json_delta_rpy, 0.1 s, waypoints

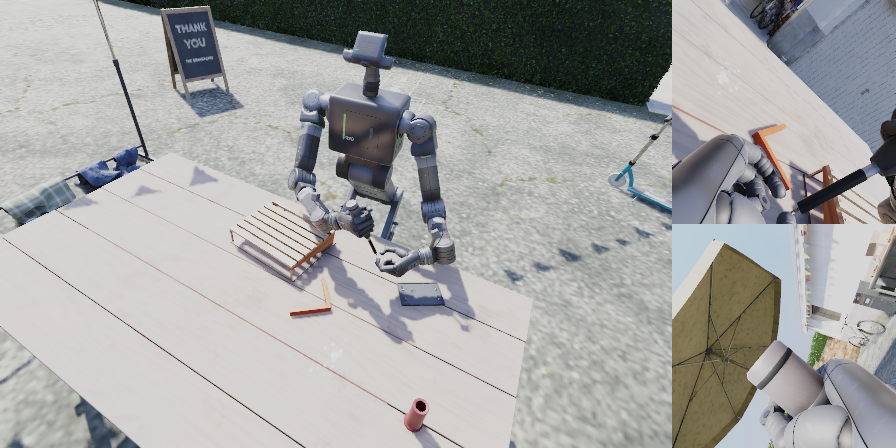R 480 223 310, -43 76 50, 90 42 12, 0, tips 37 65 102, 20 35 72, 6 33 72, -9 29 68, -21 28 67. L 474 246 122, -6 -99 -13, -97 3 22, 4, tips 17 -33 106, 18 -61 108, 6 -43 74, -10 -41 64, -22 -39 59. Base. Camera 1292 431 948, -70 -29 -65, -42 90 5

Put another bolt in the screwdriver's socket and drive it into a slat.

{"right": {"position": {"x": -1.1, "y": -44.7, "z": 0.0}, "rotation": {"roll": 0.3, "pitch": 0.5, "yaw": -0.2}, "thumb": {"thumb_x": -2.3, "thumb_y": 5.7, "thumb_z": -3.1}, "index": {"index_x": 2.1, "index_y": 10.0, "index_z": -17.9}, "middle": {"middle_x": 0.0, "middle_y": 9.1, "middle_z": -15.8}, "ring": {"ring_x": -1.0, "ring_y": 13.9, "ring_z": -16.1}, "little": {"little_x": 0.2, "little_y": 11.0, "little_z": -20.7}}, "left": {"position": {"x": 8.5, "y": -18.1, "z": 0.0}, "rotation": {"roll": 0.0, "pitch": 0.0, "yaw": 0.1}, "thumb": {"thumb_x": 0.1, "thumb_y": -0.1, "thumb_z": 0.0}, "index": {"index_x": 0.0, "index_y": 0.8, "index_z": -0.2}, "middle": {"middle_x": -0.1, "middle_y": -0.2, "middle_z": 0.4}, "ring": {"ring_x": 0.0, "ring_y": 0.0, "ring_z": 1.4}, "little": {"little_x": 0.0, "little_y": 0.3, "little_z": 0.3}}, "base": {"forward": -0.3, "left": -0.7, "turn_left": -0.1}}
